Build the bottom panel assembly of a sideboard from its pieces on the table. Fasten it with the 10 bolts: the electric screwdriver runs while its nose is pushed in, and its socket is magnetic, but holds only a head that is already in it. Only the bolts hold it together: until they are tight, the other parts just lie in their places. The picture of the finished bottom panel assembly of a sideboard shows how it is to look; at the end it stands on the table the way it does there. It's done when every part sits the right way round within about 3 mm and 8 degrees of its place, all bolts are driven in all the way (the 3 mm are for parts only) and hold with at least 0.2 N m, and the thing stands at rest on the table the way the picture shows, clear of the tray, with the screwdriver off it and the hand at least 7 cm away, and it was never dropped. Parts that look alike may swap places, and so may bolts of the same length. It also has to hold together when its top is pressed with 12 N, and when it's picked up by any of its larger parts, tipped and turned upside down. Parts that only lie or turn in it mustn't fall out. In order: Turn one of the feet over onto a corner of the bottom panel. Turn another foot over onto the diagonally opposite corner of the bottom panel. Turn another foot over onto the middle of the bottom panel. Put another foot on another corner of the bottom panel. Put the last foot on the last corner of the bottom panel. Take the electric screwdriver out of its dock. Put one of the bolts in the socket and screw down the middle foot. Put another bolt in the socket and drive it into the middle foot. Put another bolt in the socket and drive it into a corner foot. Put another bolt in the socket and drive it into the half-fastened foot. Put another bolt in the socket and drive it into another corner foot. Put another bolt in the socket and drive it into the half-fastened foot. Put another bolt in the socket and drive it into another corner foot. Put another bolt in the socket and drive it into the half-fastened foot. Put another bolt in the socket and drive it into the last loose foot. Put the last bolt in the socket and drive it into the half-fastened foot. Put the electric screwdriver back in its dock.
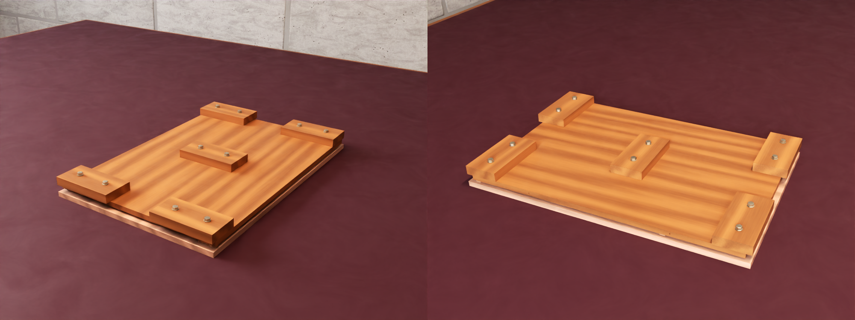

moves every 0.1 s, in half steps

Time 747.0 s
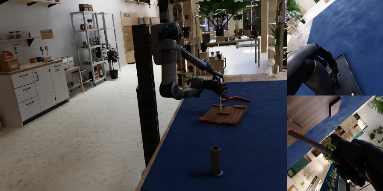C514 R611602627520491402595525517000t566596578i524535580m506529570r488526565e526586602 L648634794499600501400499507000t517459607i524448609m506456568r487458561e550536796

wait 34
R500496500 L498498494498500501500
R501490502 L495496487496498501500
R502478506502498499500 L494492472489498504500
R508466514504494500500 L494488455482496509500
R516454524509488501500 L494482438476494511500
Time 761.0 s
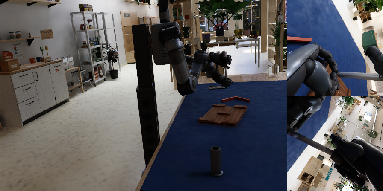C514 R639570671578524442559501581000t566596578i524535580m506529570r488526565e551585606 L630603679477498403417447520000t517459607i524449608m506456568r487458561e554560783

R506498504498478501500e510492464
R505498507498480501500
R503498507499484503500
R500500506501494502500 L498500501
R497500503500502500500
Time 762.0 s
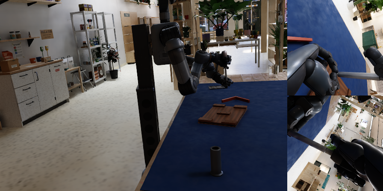C514 R640570672582524448553502585000t566596578i524534580m506529570r488526565e552585603 L630603679477498403417447520000t517459607i524449608m506456568r487458561e554560783

hold
R499496498
R500494500
hold
hold
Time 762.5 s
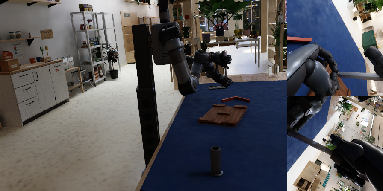C514 R640570672581524447554502584000t566596578i524534580m506529570r488526565e552585604 L631603679477498403417448520000t517459607i524449608m506456568r487458561e554560783

hold
hold
hold
hold
hold
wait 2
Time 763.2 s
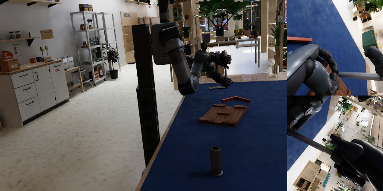C514 R640570672581524447554502584000t566596578i524534580m506529570r488526565e552585604 L630603679477499403417447520000t517459607i524449608m506456568r487458561e554560783

hold
hold
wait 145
Li500502499
Lt500499500i500501500
Lt500501500i500499500
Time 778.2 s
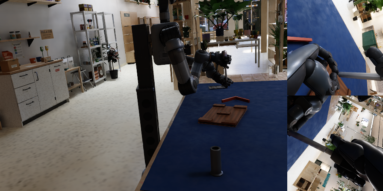C514 R640570672581524447554502584000t566596578i524534580m506529570r488526565e552585604 L630603679477499403417447520000t517459607i524449609m506456568r487458561e554560783

Lt500502500i500498500
Lt500503500i500497500
Lt500503500i500497500
Lt500507500i500493500m500500501r500500501
Li501493500m500500504r500501503
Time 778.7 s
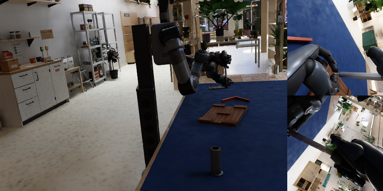C514 R640570672581524447554502584000t566596578i524534580m506529570r488526565e552585604 L630603679477499403417447520000t517464607i525443609m506456569r487459561e554560783

Lm500500505r500501504
Lt500503500m500500505r500501504
hold
Lt501501501r500500502
Lm500500501
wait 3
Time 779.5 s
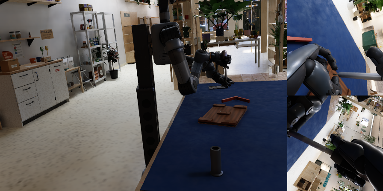C514 R640570672581524447554502584000t566596578i524534580m506529570r488526565e552585604 L630603679477498403417447520005t518468608i525439609m506456575r487460567e554560783

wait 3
R497496499
R497490499 L500500500
R497482499 L501500504
R498476494 L505500513502500499500t500496500i500503501
R492478484500504500500 L507502536506500500500t500497499i500502499
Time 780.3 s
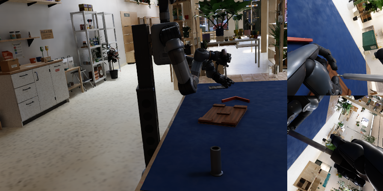C514 R639567672581524447554502584000t566596578i524534580m506529570r488526565e553585604 L631603680477499403417447520004t518468608i525440609m506456575r487460567e553560783

R486484469502510499500 L509506557512498498500t501489495i499509495m500500498r500500498e495468526
R480496452501514502500 L509510574520498497500t503482490i499516489m500500497r500500497
R476506436501518502500 L511512586526498496500t503479488i498518488
R470516422501524502500 L513514591531498497500t503485492i499513492m500500497r500500497
R468524411503526501500 L515516590535498495500t502488494i499512494m500500497r500500497
